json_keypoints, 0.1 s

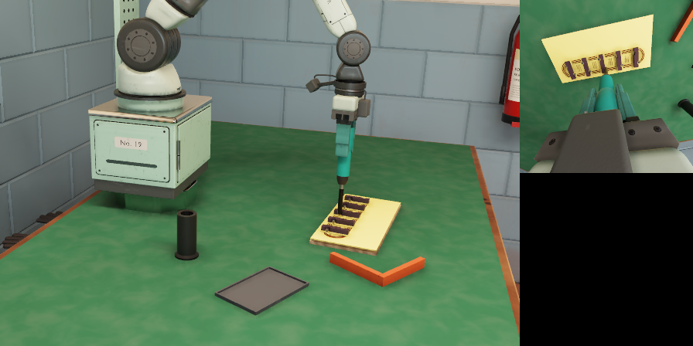R 447 2 174, 0 -2 -100, -12 -99 2, 34. Camera 577 -1385 552, -21 93 -31, 97 24 4
{"arm": {"points": [446.8, 4.3, 293.6, 450.2, 28.3, 173.0, 443.4, -25.2, 174.2]}}

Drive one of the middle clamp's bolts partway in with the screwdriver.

{"arm": {"points": [446.6, 4.2, 291.1, 447.7, 11.6, 170.9, 445.2, -8.5, 171.3]}}
